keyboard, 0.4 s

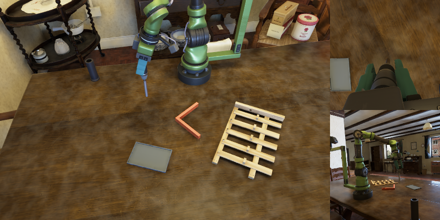R -106 508 664, -31 95 4, 13 0 99, 34. Camera 1508, -3 74 67, 100 4 0

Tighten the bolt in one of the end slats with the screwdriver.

> d72 f8 s62 q11 x34
